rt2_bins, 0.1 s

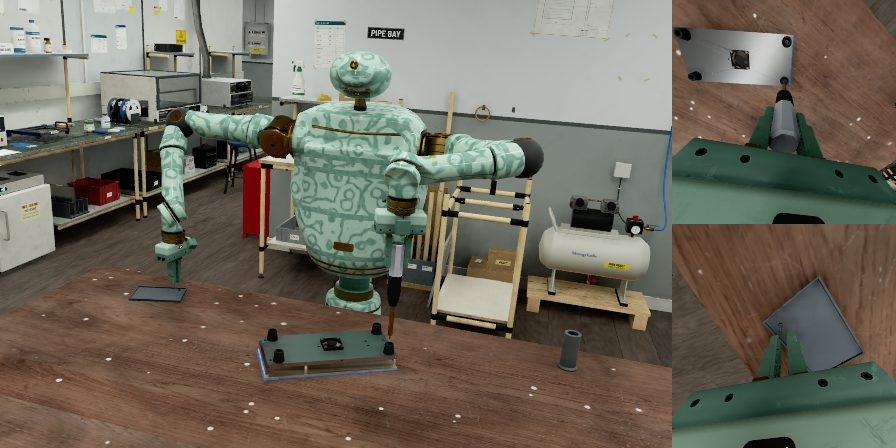R 248 -491 799, 0 0 -100, 99 -14 0, 10. L 439 210 1032, 0 0 -100, -36 93 0, 29. Base. Camera 1757 454 1515, -92 -27 -29, -30 95 5

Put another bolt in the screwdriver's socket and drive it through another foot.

0 128 128 128 128 128 128 231 128 128 127 128 128 128 210 128 128 128
